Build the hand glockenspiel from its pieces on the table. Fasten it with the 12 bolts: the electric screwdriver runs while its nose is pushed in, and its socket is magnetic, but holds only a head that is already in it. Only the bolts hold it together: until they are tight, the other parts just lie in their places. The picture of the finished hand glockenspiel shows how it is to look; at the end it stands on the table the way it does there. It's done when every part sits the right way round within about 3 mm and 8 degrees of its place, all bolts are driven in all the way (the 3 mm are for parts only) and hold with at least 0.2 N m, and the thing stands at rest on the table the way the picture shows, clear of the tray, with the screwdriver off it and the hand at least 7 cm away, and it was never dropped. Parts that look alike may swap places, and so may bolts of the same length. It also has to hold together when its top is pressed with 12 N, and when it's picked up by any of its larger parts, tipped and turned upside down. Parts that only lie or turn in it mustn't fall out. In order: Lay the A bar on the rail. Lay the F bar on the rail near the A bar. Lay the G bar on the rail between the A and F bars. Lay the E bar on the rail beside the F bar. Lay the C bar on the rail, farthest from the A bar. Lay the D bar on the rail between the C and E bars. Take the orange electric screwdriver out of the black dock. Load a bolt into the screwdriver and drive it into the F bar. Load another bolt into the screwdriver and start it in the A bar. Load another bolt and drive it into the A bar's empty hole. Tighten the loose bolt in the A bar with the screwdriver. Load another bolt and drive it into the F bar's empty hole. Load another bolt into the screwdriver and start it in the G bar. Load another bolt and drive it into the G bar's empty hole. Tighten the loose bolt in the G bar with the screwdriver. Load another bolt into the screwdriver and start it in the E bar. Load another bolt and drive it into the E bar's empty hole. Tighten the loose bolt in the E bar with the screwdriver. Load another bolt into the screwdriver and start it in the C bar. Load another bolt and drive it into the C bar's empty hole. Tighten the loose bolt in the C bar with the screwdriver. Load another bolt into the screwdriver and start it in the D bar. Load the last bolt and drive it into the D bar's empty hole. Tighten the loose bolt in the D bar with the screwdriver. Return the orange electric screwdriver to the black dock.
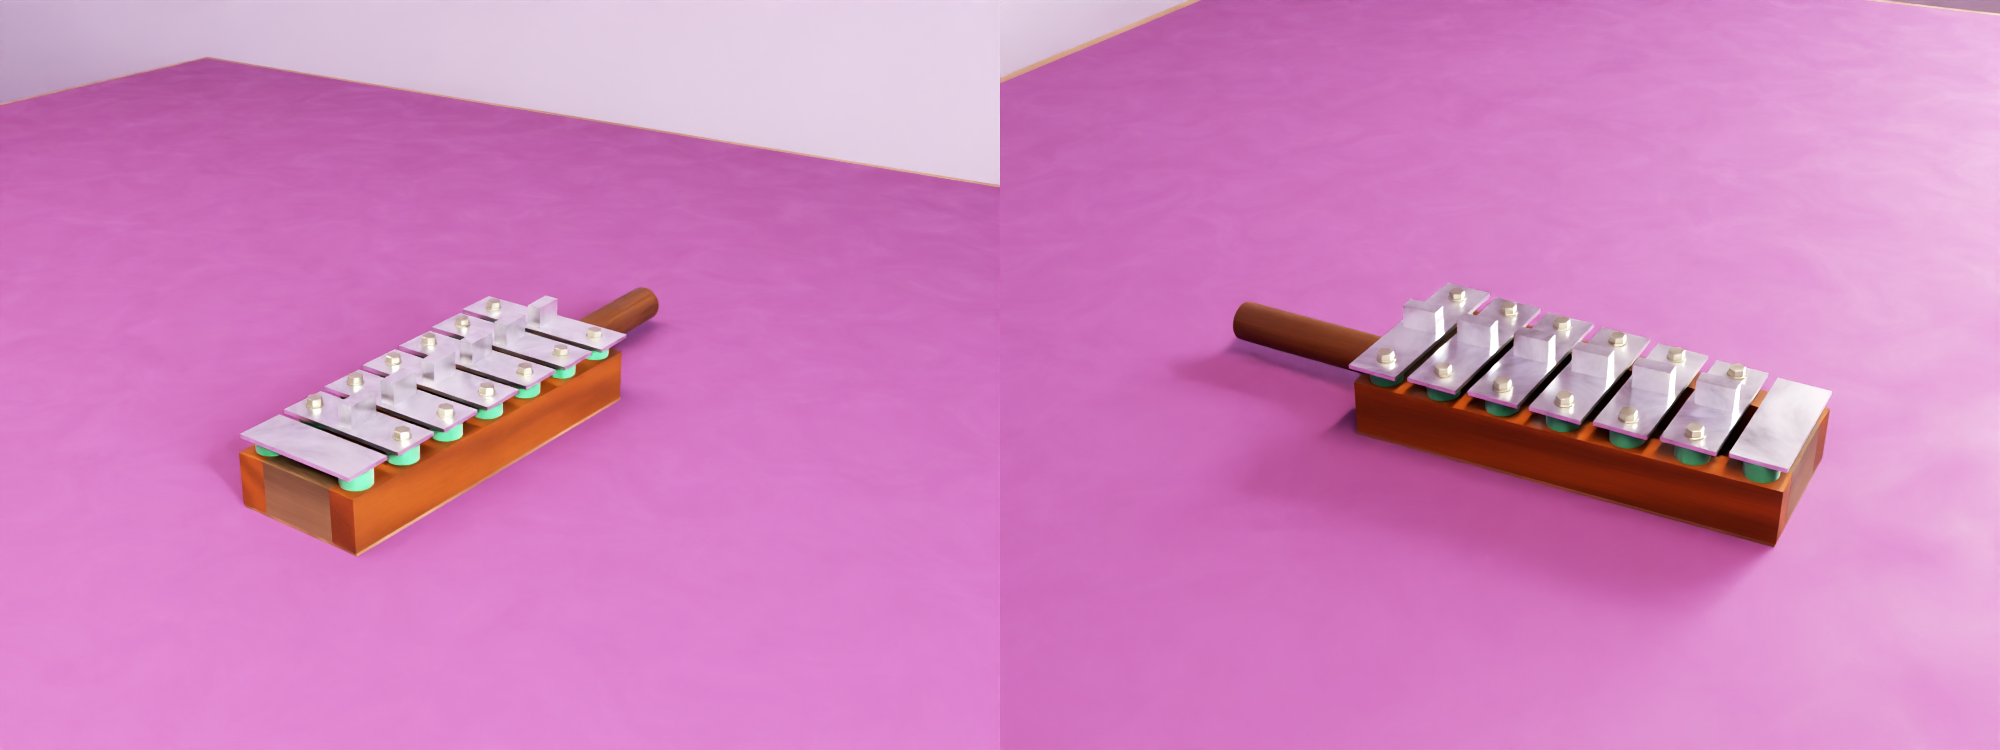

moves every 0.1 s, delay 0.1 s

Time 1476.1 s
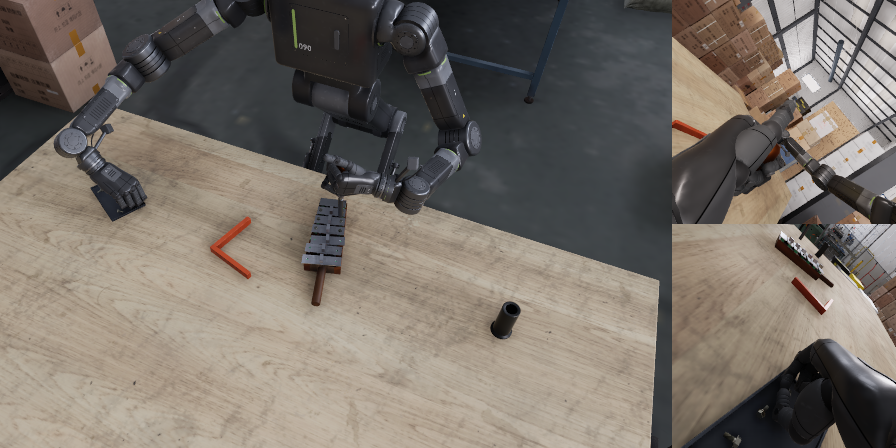C551 R368776492508600497591492460000t518538606i519552607m507544572r490540564l479539557e378710563 L498717479435480573573509568000t568406579i522468570m505470561r489472558l471450572e588746525

Rm500500497r500500497l501501498
R500498500m500500497l501501498
R500496500i501497498m500500497r500500497l500501498
R500494500m500500497r500500497l500500498
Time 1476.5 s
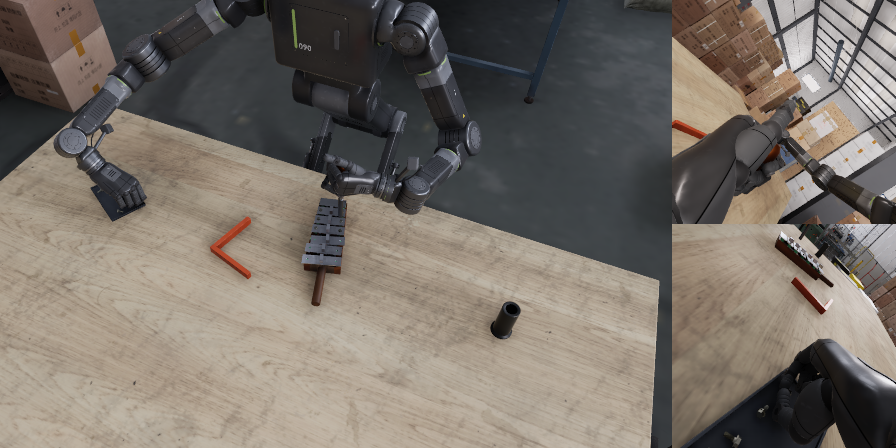C551 R368776492508600497591492460000t518538606i519552608m507544568r490540561l479540555e378710563 L498717479435480573573509568000t568406579i522468570m505470561r489472558l471450572e588746525

R501492500m500500497r500501497l500500498
R501492500m500500497l500501498
R501493500
Rr500501499
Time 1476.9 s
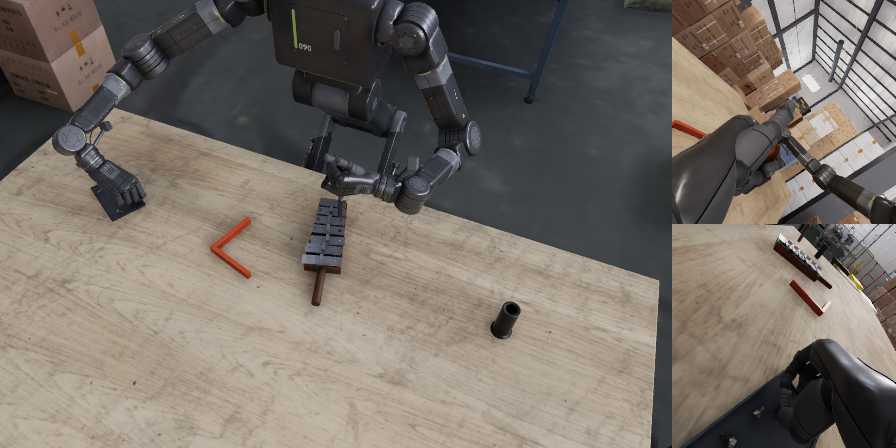C551 R368774492508600497591492460000t518538606i520552608m507544565r490541558l479541552e377709564 L498717479435480573573509568000t568406579i522468570m505470561r489472558l471450572e588746525

Rr500502499
hold
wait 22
Rt501503499
hold
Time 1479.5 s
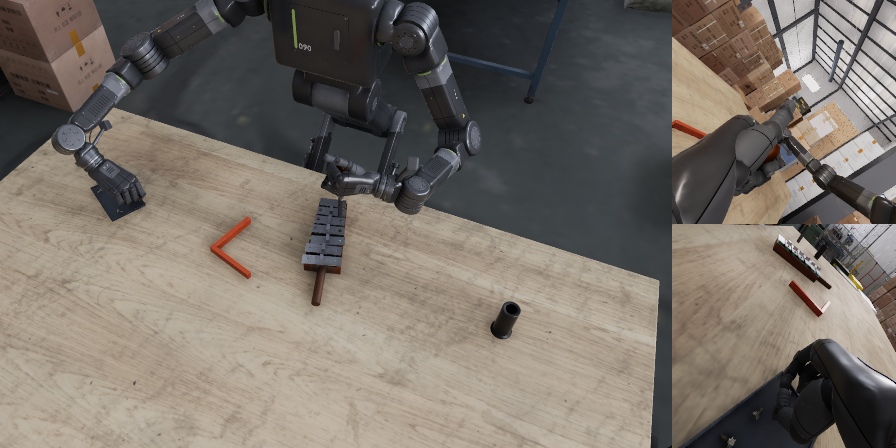C551 R368773492508600497591492460000t518538606i520552608m507544564r490543557l479541552e377709564 L498717479435480573573509568000t568406579i522468570m505470561r489472558l471450572e588746525

hold
hold
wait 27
R500498500
R497497500
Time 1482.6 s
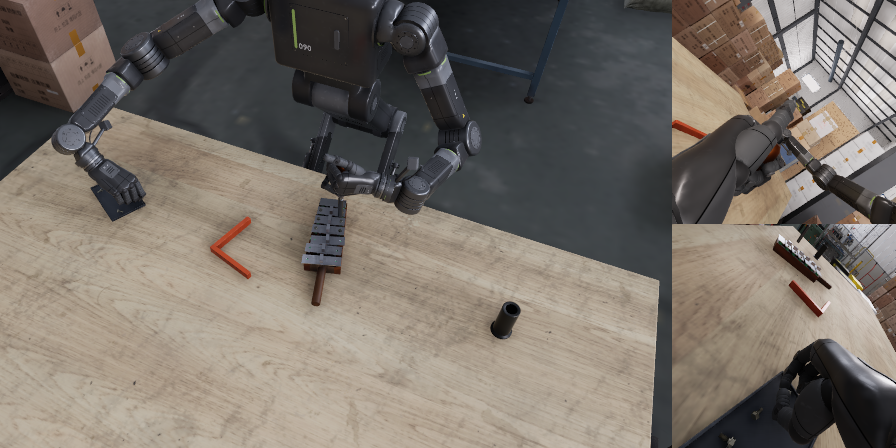C551 R368773492508600497591492460000t518538606i520552608m507544564r490543557l479541552e377709564 L498717479435480573573509568000t568406579i522468570m505470561r489472558l471450572e588746525

R494496499
R492497498
R492499498
R494503498
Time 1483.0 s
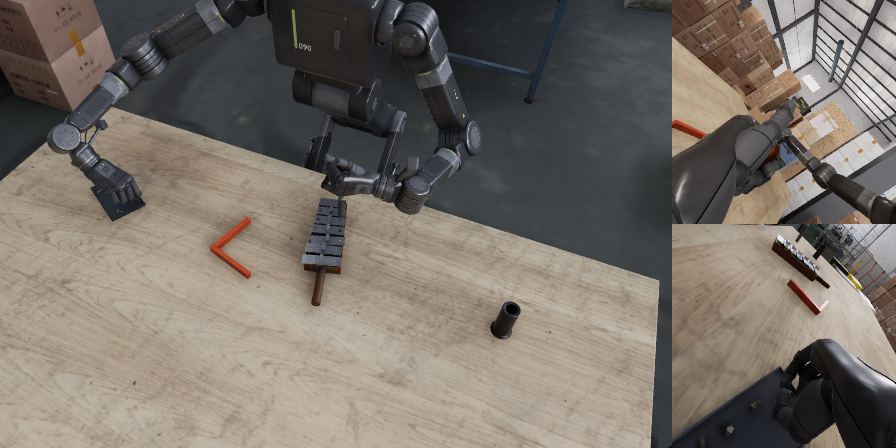C551 R365773491508600497591492460000t518538606i520552608m507544564r490543557l479541552e378708560 L498717479434480573573509568000t568406579i522468570m505470561r489472558l471450572e588746525

R497506499
R500508500
R500506501
R500504501
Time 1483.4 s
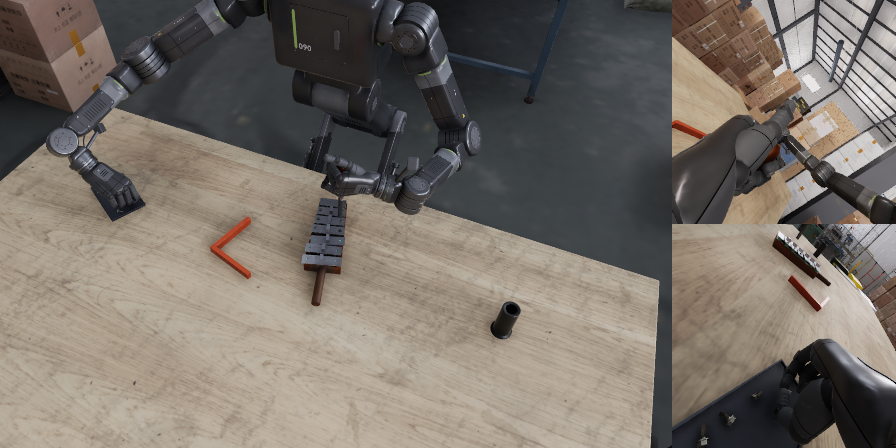C551 R364776491508600497591492460000t518538606i520552608m507544564r490543557l479541552e379709558 L498717479435480573573509568000t568406579i522468570m505470561r489472558l471450572e588746525

R501501500t500502499i500498499
R501500500t500501500i500499500
Rt500499500i500501500
Rt500498500i500502500
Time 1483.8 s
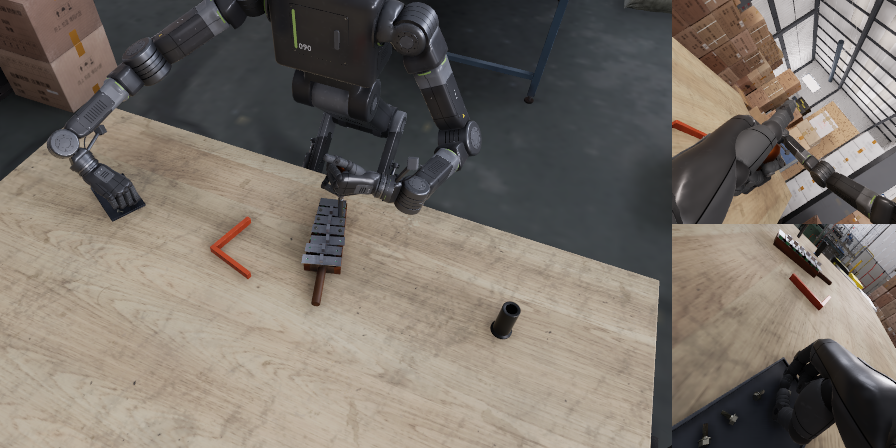C551 R364776491508600497591492460000t518538606i520552608m507544564r490543557l479541552e379709557 L498717479435480573573509568000t568406579i522468570m505470561r489472558l471450572e588746525

Rt500497500i500503500
Rt500496500i499506500m500500502r500499501l500500501
Rt500495501i499508500m500499505r500498504l500500503
Rt500497500m499500506r500499504l500499503
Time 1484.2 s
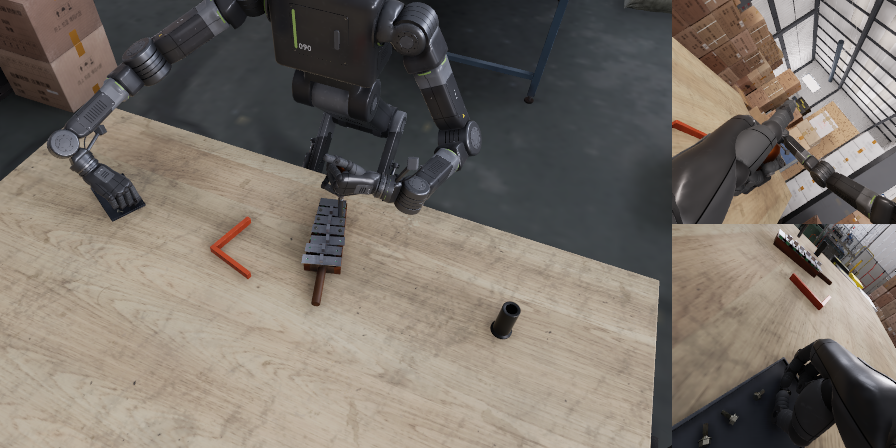C551 R364776491508600497591492460002t518534606i519558608m507544567r490542559l478541553e379709557 L498717479435480573573509568000t568406579i522468570m505470561r489472558l471450572e588746525

Ri499504500m499500506r500499503l500500503
Rm500500505r500500502l501498503
Rr500500502l501498503
R501496501m500500502r500500502l501499503
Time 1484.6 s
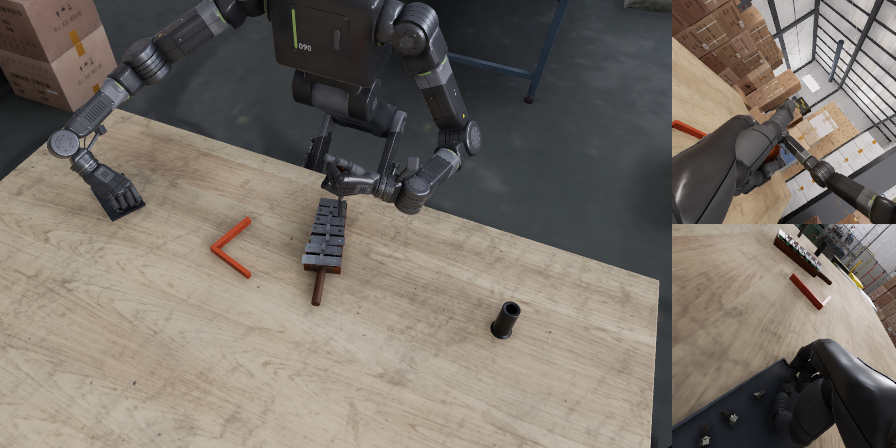C551 R364776491508600497591492460005t518532606i518562608m507543573r490541562l479539557e379709557 L498717479435480573573509568000t568406579i522468570m505470561r489472558l471450572e588746525

R501492501r500500502l500500502
R500488501r500500502
R500487501r500500502e495493505
R500490500
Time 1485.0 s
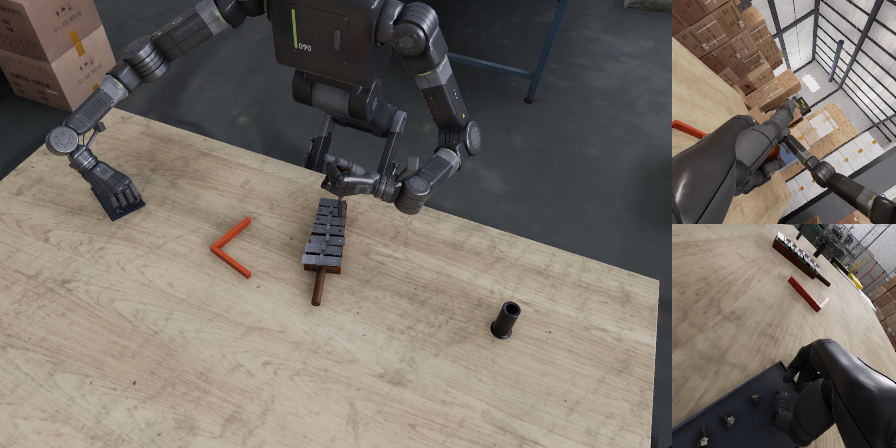C551 R364773491507600497591492460005t518532606i518562608m506543574r490541565l479539559e378707559 L498717479435480573573509568000t568406579i522468570m505470561r489472558l471450572e588746525

R501493500r500499501
hold
hold
hold
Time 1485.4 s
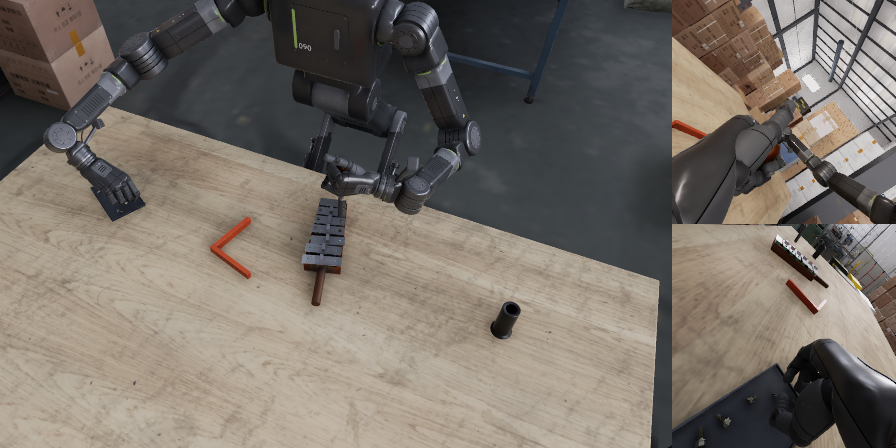C551 R364771491508600497591492460005t518532606i518562608m506543574r490540566l479539559e377706560 L498717479435480573573509568000t568406579i522468570m505470561r489472558l471450572e588746525

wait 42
R500499500500501500500
R500499500500503500500
R500498500500506499500
R500497500500511498500
R500497501500515497500
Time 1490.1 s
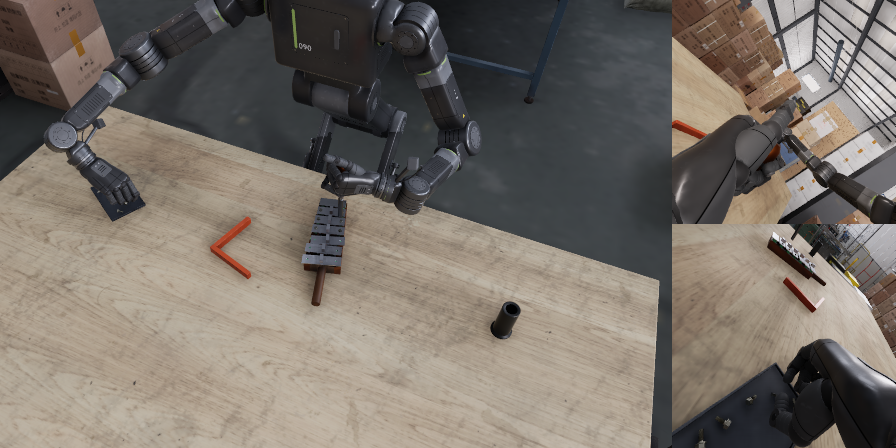C551 R364771491509600497588491453005t518532606i518562608m506543574r490540566l479539559e377707563 L498717479435480573573509568000t568406579i522468570m505470561r489472558l471450572e588746525

R500498501500518496500
R500498501501519496500
R500498501501520496500
R500497501500520497500
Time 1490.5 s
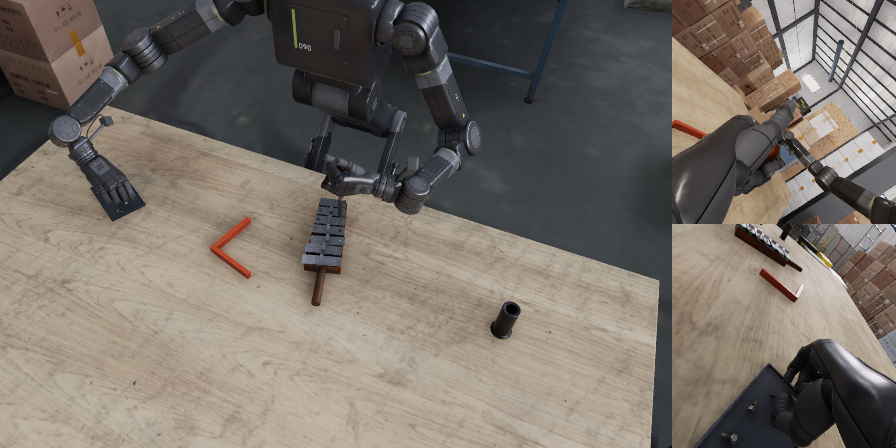C551 R364770491513599495574488434005t518532606i518562608m506543574r490540566l479539559e375708572 L498717479435480573573509568000t568406579i522468570m505470561r489472558l471450572e588746525

R500498501500520497500e494497525
R500498500500520496500
R500499501500520496500
R500499501500519496500
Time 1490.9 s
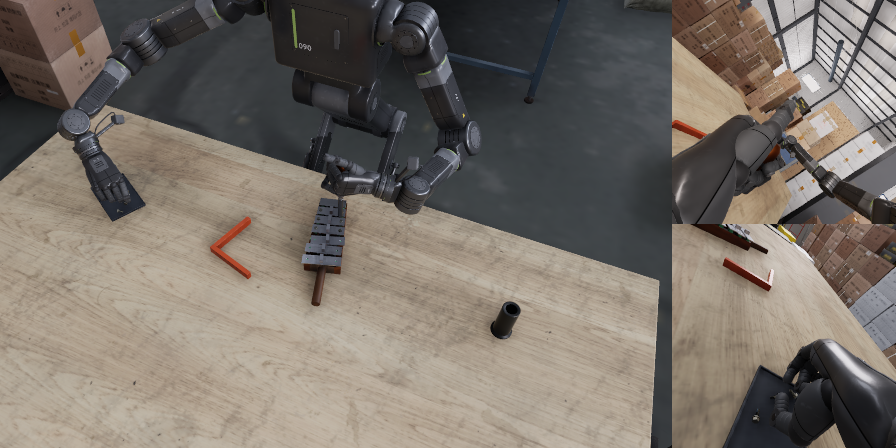C551 R364770491516598491549485414005t518532606i518562608m506543574r490540566l479539559e373707581 L498717479435480573573509568000t568406579i522468570m505470561r489472558l471450572e588746525

R500499501500520496500
R500499500500520496500
R500499501501520497500
R500500501501519497500
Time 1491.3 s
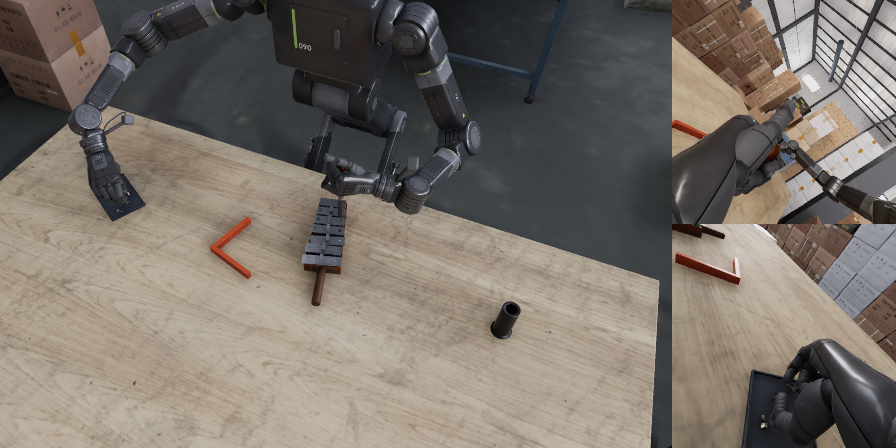C551 R363770491518597487522483404005t518532606i518562608m506543574r490540566l479539559e372706589 L498717479435480573573509568000t568406579i522468570m505470561r489472558l471450572e588746525

R501501501500520496500
R501501501500520496500
R500500501500520497500e496486509
R500500501501520497500
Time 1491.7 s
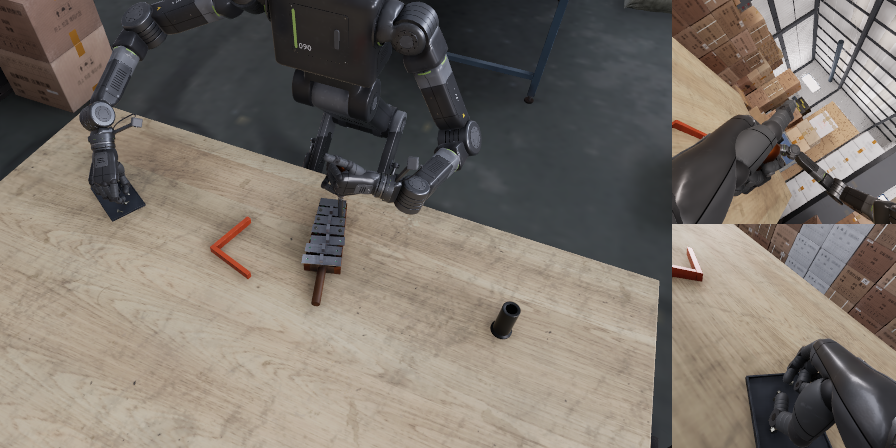C551 R364771491519597483498483401005t518532606i518562608m506543574r490540566l479539559e371702594 L498717479435480573573509568000t568406579i522468570m505470561r489472558l471450572e588746525

R500500501501521496500
R501501501501520496500
R501500501500520496500
R500500500500520496500
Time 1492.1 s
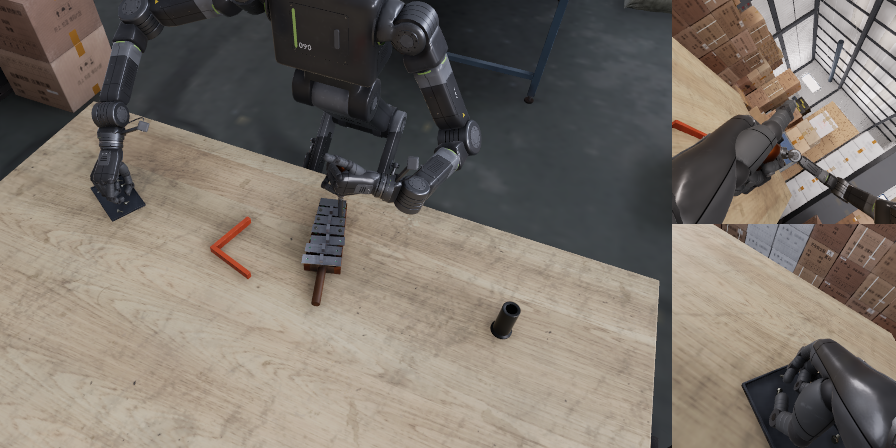C551 R363771491519596479470485406005t518532606i518562608m506543574r490540566l479539559e370698596 L498717479435480573573509568000t568406579i522468570m505470561r489472558l471450572e588746525

R501500500501520496500
R501500500501521496500
R500499500500521496500
R500499500500521496500
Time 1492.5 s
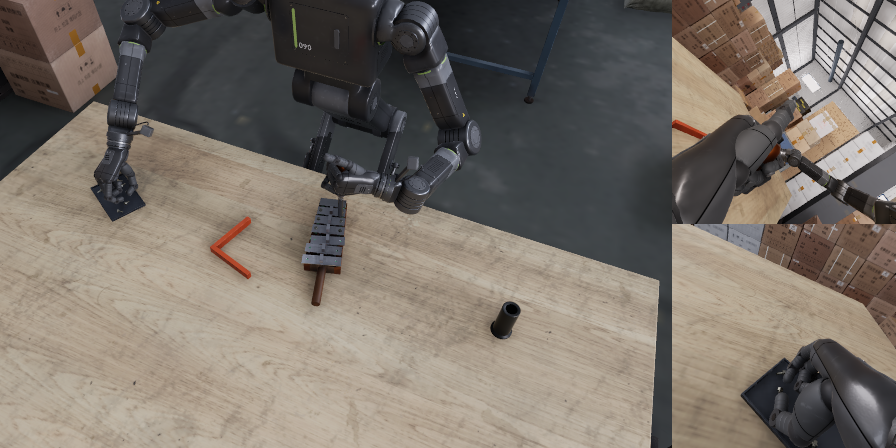C551 R363771491518595475444489418005t518532606i518562608m506543574r490540566l479539559e371702598 L498717479435480573573509568000t568406579i522468570m505470561r489472558l471450572e588746525

R500499500501521497500
R500499500501520497500
R501499500501520496500
R501498499500520496500
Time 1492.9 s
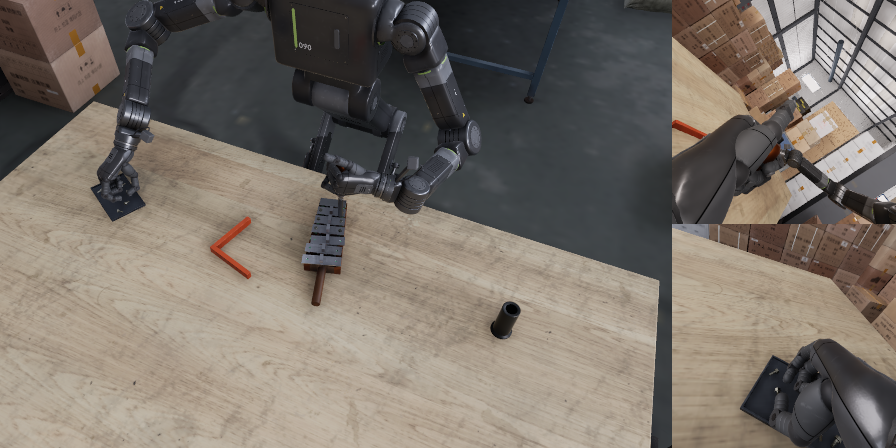C551 R363771491515594470422492438005t518532606i518562608m506543574r490540566l479539559e373707597 L498717479435480573573509568000t568406579i522468570m505470561r489472558l471450572e588746525

R501498500501520497500
R501499500501519497500
R501500500501518497500
R501503500501515497500e503508490
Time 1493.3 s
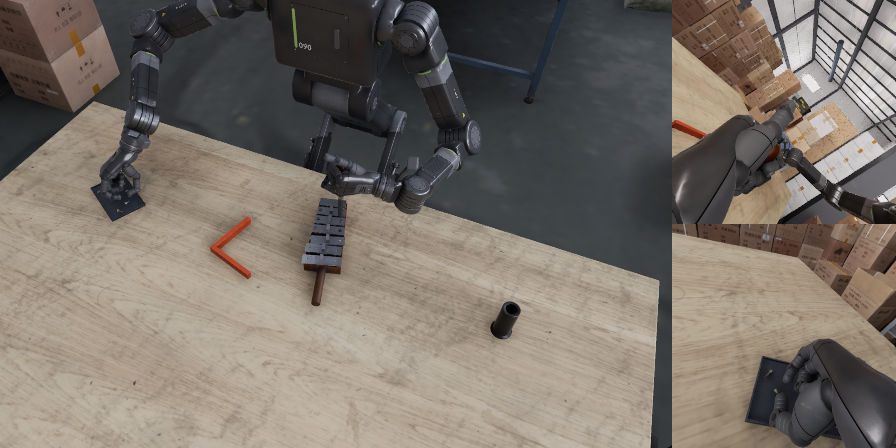C551 R363771491511594467408497461005t518532606i518562608m506543574r490540566l479539559e375712594 L498717479435480573573509568000t568406579i522468570m505470561r489472558l471450572e588746525

R501505500500511498500
R500506500500507499500
R501506501
R500503500
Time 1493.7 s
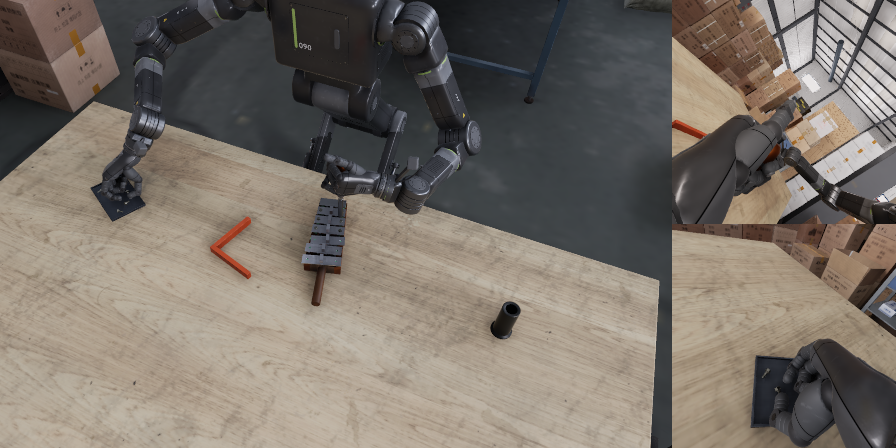C551 R363773491509594466403500475005t518532606i518562608m506543574r490540566l479539559e376714592 L498717479435480573573509568000t568406579i522468570m505470561r489472558l471450572e588746525

R500501500
R500500500500500500500
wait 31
R501500499
R501501499
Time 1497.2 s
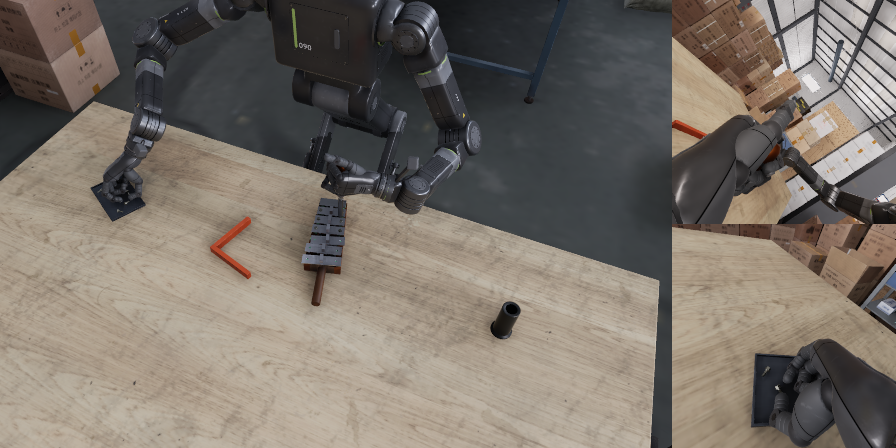C551 R363774491509594466403500475005t518532606i518562608m506543574r490540566l479539559e376714591 L498717479435480573573509568000t568406579i522468570m505470561r489472558l471450572e588746525

R501503499500499500500
R500505500
R500505500
R500503500
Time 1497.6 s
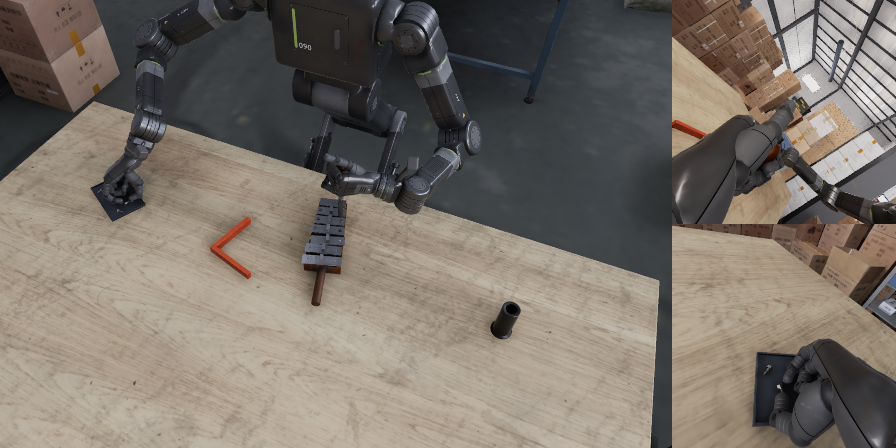C551 R363776491509594466403500474005t518532606i518562608m506543574r490540566l479539559e377715591 L498717479435480573573509568000t568406579i522468570m505470561r489472558l471450572e588746525

R500501500
hold
Rt499502501i500497500
Rt500505500i501495500
hold
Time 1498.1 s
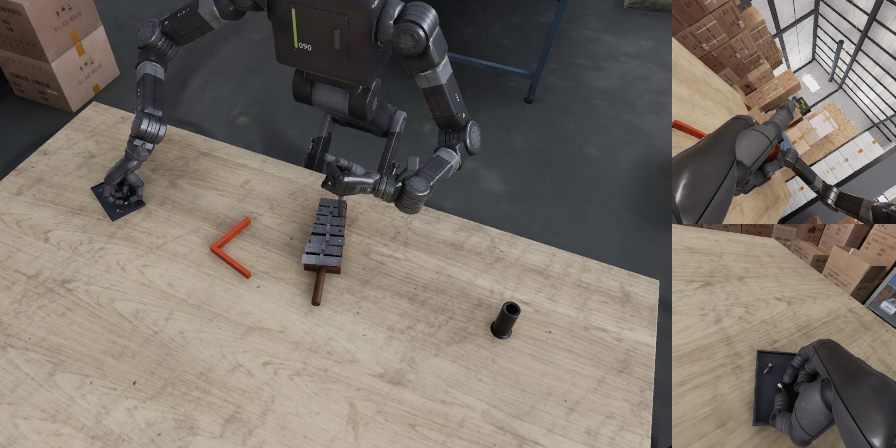C551 R363776491509594466403500474004t518533606i518561608m506543574r490540566l479539559e377715591 L498717479435480573573509568000t568406579i522468570m505470561r489472558l471450572e588746525

Rt500503500i501495500
R500500500i500495500
Rt499501500i500495500
Rt499502500i500495500
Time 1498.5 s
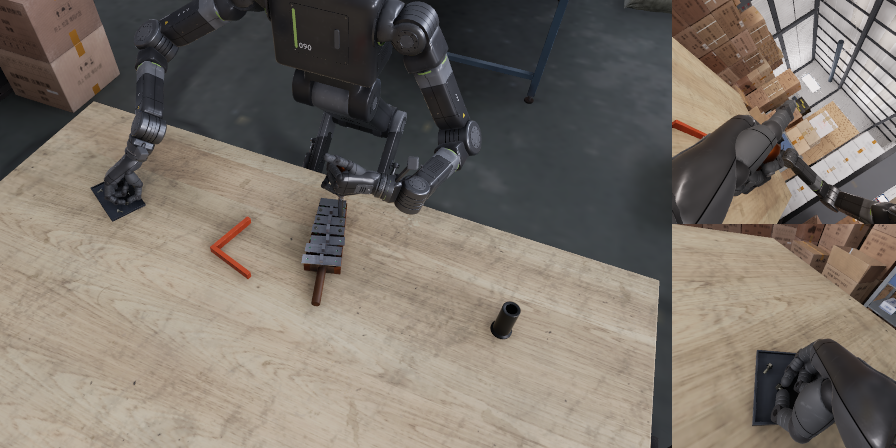C551 R363776491509594466403500474000t518537606i519555608m506543574r490540566l479539559e377715591 L498717479435480573573509568000t568406579i522468570m505470561r489472558l471450572e588746525

Rt500503500
Rt500504500
R501499500t500501499i500498498
R500498500t501502498i501496497m500500497r500500498l500500498
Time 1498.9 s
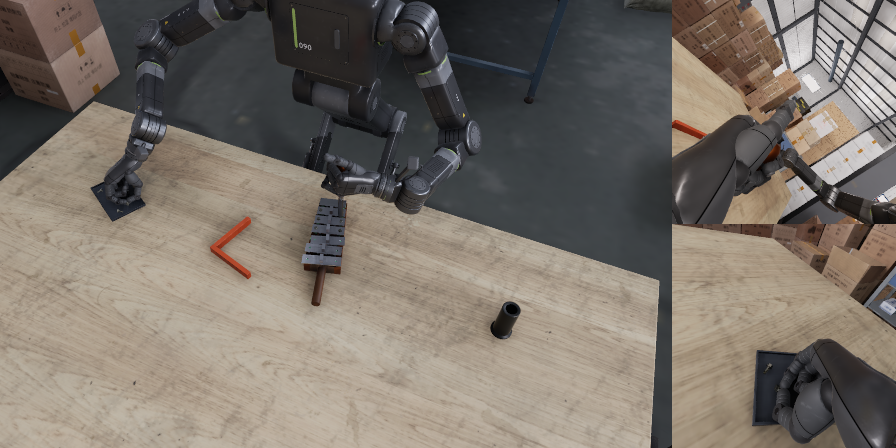C551 R363776491509594466403500474000t517539607i519552609m506543574r490540566l479539559e377715591 L498717479435480573573509568000t568406579i522468570m505470561r489472558l471450572e588746525

R500495500r500500497
R500493499t500504498i501495497m500500497l501500497
R500493499m500500497r500500497
R501494499m500500497r500500497l501501498
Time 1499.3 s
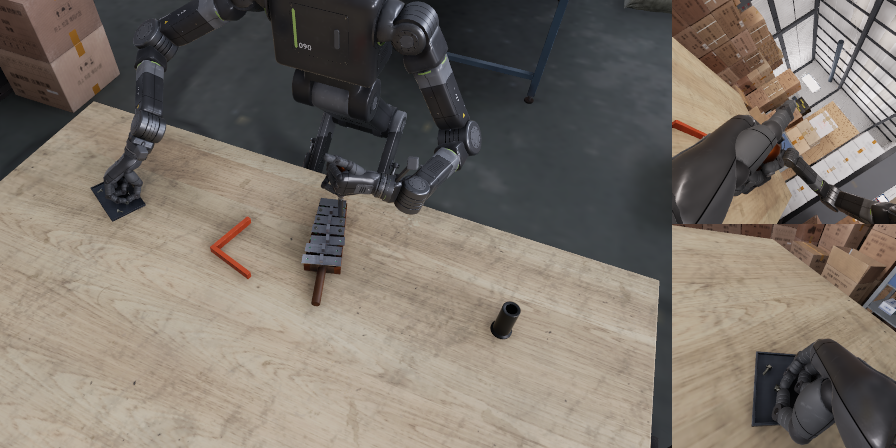C551 R363775491509594466403500474000t518538606i519552608m506543571r490540563l479539557e376715591 L498717479435480573573509568000t568406579i522468570m505470561r489472558l471450572e588746525

Rm500500497l500500498
Rm500500497r500500497l500500498
Rm500500497l500500498
Rr500501498
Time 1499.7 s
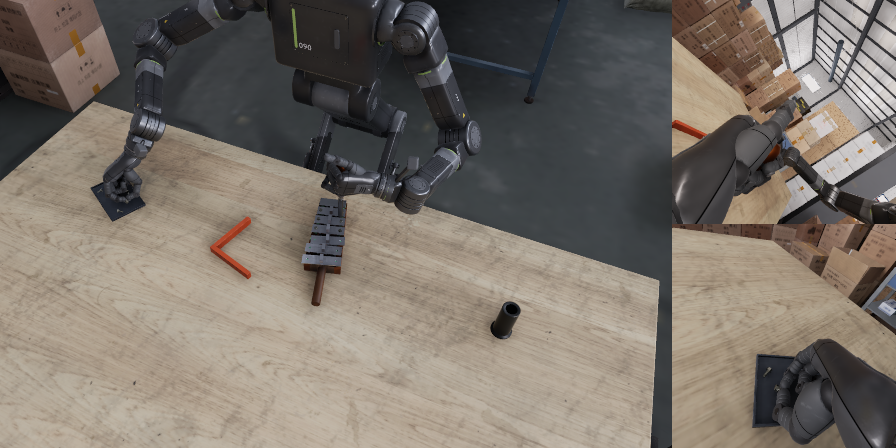C551 R363774491509594466403500474000t517538606i519552608m506544567r490540560l479539554e376715591 L498717479435480573573509568000t568406579i522468570m505470561r489472558l471450572e588746525

R500499500m500501498l500501499
Rl500501499
Rr499501499
Rl500501499
Rr499501499
Rr500501499
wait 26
R501496499 L500496500499501500500
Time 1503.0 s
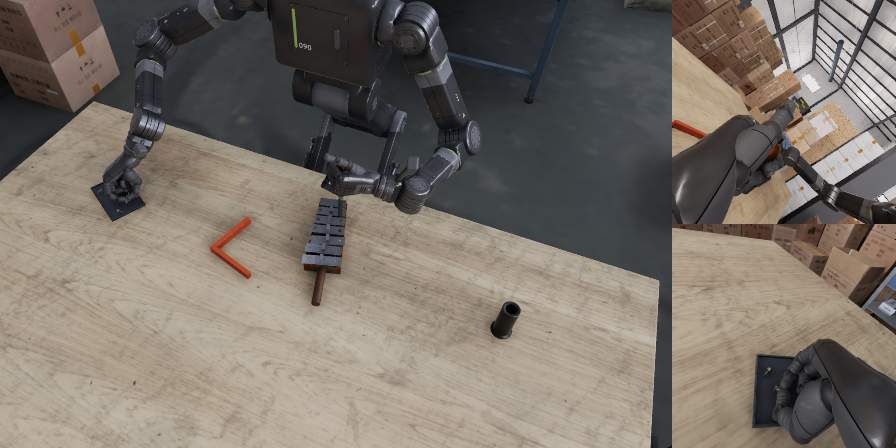C551 R363774491509594466403500474000t517538606i519552608m506545564r490542557l478541552e376714591 L498717479435480573573509568000t568406579i522468570m505470561r489472558l471450572e588746525

R502492499500499499500 L500491501499503500500
R507485498498497497500 L498482501500506500500
R512479498496495495500 L497472502500509500500
R520475496493493492500 L494462504499512499500
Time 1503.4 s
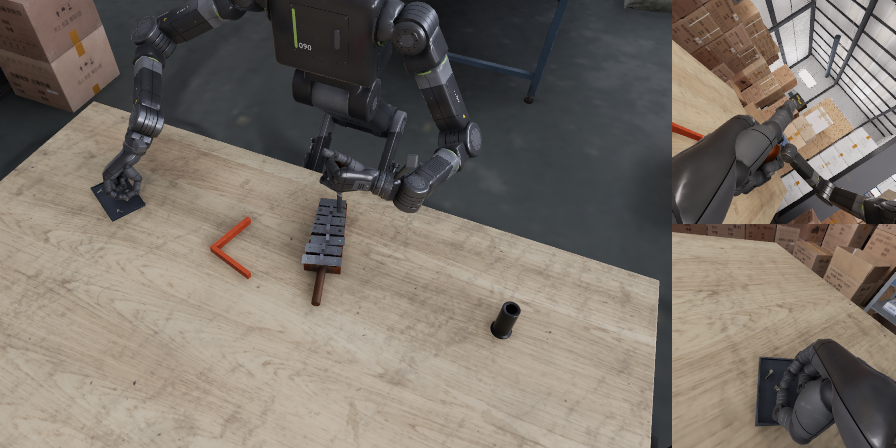C551 R366768490514592464405503470000t517538606i519552608m506545564r490542557l478541552e375712593 L497711480440479578578510562000t568406579i522468570m505470561r489472558l471450572e588745520

R527473493491491489500 L492456506499515499500
R531474491490490487500 L491460507499515500500
R531475490489489486500 L491468508500514500500e489490468
R530476490489488486500e495488508 L492478509500511500500
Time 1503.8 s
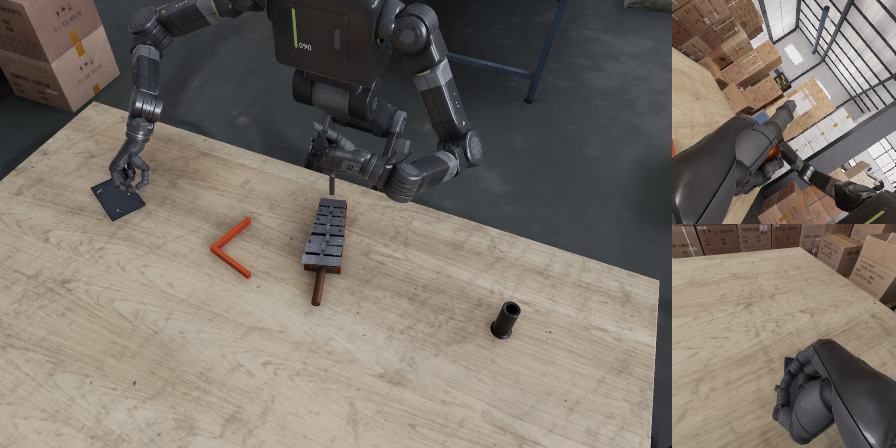C551 R378758486534583456411513457000t517538606i519552608m506545564r490542557l478541552e373708597 L494695483457480588589510545000t568406579i522468570m505470561r489472558l471450572e584741505

R530475489488488486500 L493486509500507500500
R531474489488489487500 L495493506499504500500
R533473489489489487500
R534475490489489487500
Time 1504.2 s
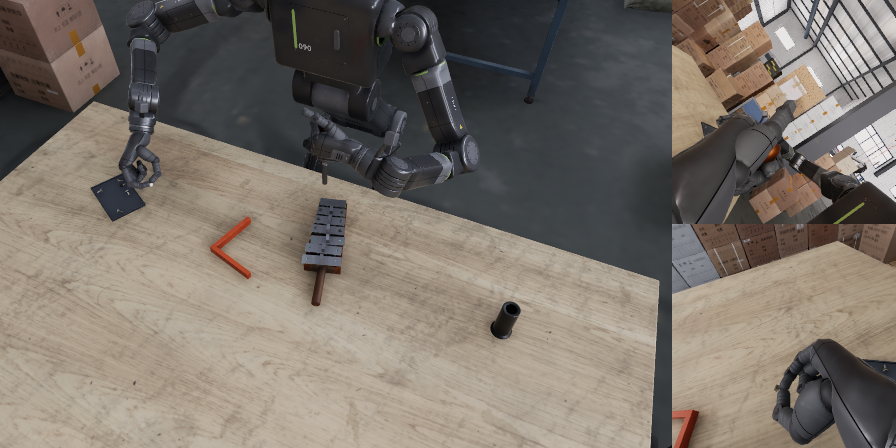C551 R391747481555567451422521441000t517538606i519552608m506545564r490542557l478541552e372705598 L492692486464481591592510538000t568406579i522468570m505470561r489472558l471450572e581740501

R535476489489489486500 L501499500500499500500
R537482488489489486500
R539489485489489487500
R541497485489488486500
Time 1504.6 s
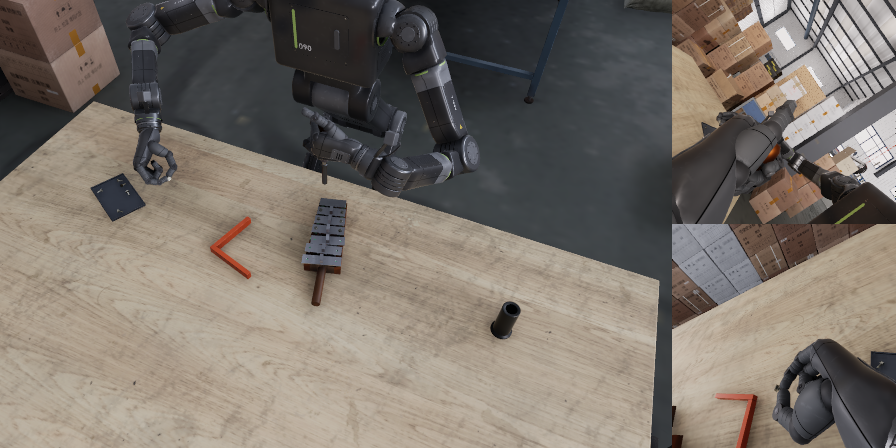C551 R407739476574547452437524426000t517538606i519552608m506545564r490542557l478541552e373708595 L492692486463480591592510539000t568406579i522468570m505470561r489472558l471450572e581740502

R541500485489488486500
R540502486489489487500
R541503487489490487500
R541504488489490487500
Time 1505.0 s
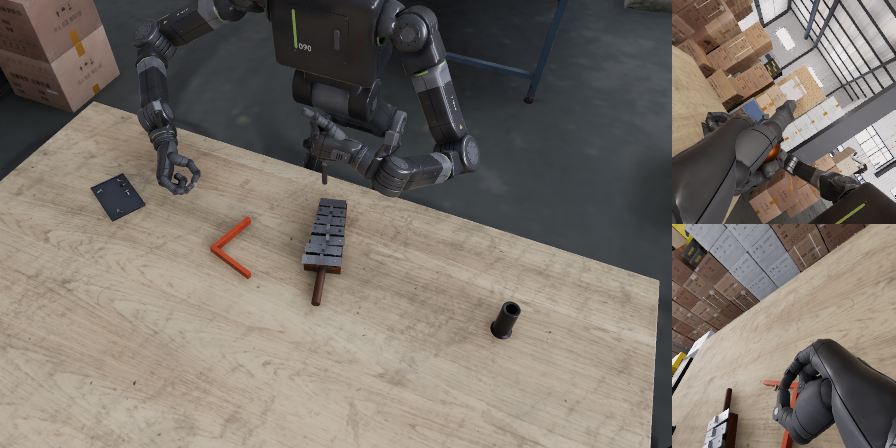C551 R424739471588525459454522414000t517538606i519552608m506545564r490542557l478541552e378718588 L492692486463480591592510539000t568406579i522468570m505470561r489472558l471450572e581740502

R542503487489489487500
R542503486488489487500
R542503486488489487500
R541504486489489487500
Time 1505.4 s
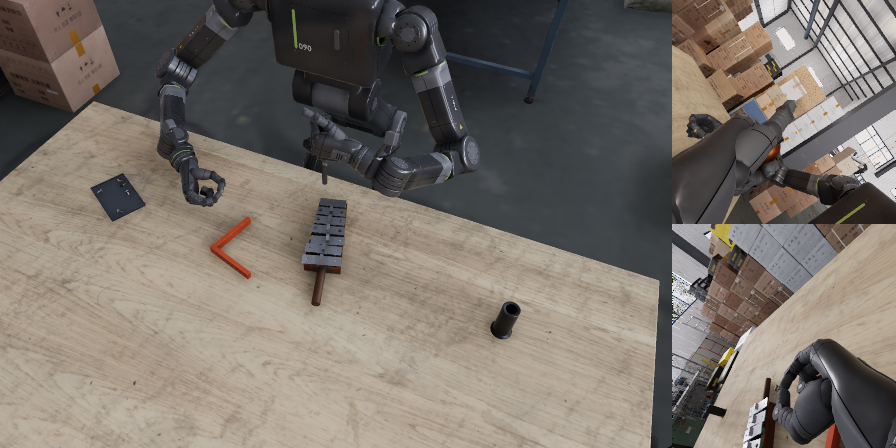C551 R441740465596502471471514405000t517538606i519552608m506545564r490542557l478541552e394737580 L492692486463480591592510539000t568406579i522468570m505470561r489472558l471450572e581740502

R542504485489489487500t501504498
R541503486489490487500e547524470
R537500488490491489500
R529499490492493491500i501496498
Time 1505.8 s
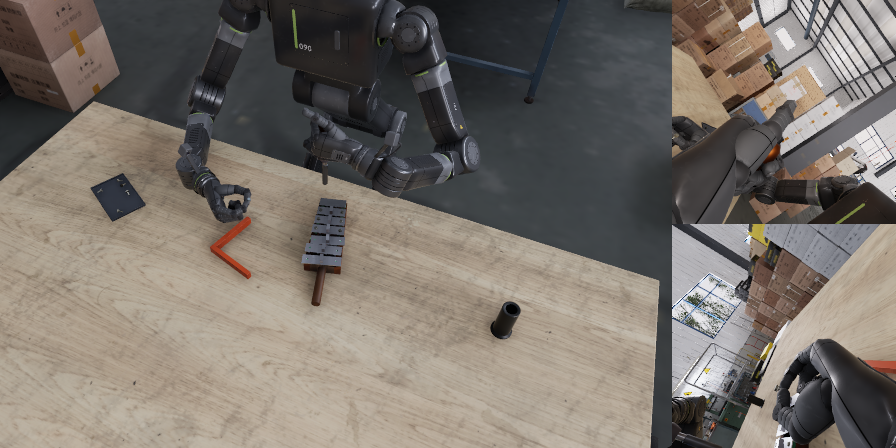C551 R458740460597482487487503401000t518538606i519552608m506545564r490542557l478541552e413748569 L493692486463480591592510539000t568406579i522468570m505470561r489472558l471450572e581740502

R520500493495495494500
R511501497498497497500
R503500500499499499500
R500499501
